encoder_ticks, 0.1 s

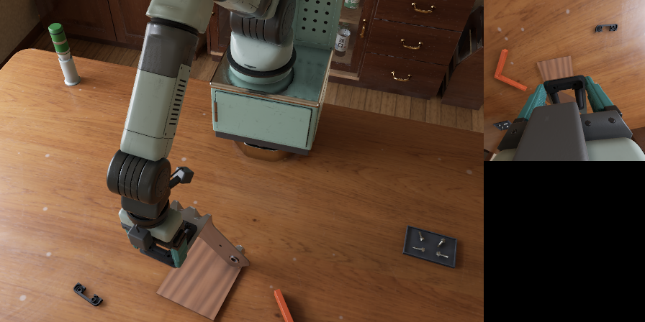R joints 8 42 3 93 -3 47 6, 515 -91 203, -3 0 -100, -18 -98 1, 78. Camera 923 170 1002, -62 -16 -77, -26 96 1
2144,2522,2077,3110,2017,2582,2114,78

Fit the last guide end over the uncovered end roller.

2156,2507,2091,3107,2009,2597,2118,88
